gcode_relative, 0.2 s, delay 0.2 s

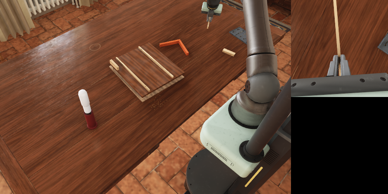R 599 -469 86, 17 -29 -94, -85 -52 0, 6. Base. Camera -114 730 963, 47 -43 -77, -68 -73 0

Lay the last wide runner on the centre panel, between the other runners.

G91 G1 X-6.8 Y45.9 Z4.5 A0.3 B-0.3 C4.0 S0.3
